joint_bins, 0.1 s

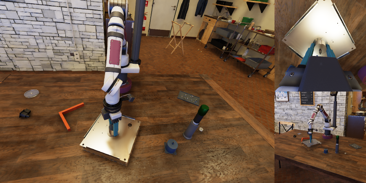R joints 8 38 100 -12 48 49, 413 -59 832, 1 1 -100, -94 -34 -1, 40. Camera 755 -66 1329, -75 20 -62, 17 98 11

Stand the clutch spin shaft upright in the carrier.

128 128 128 127 128 110 0
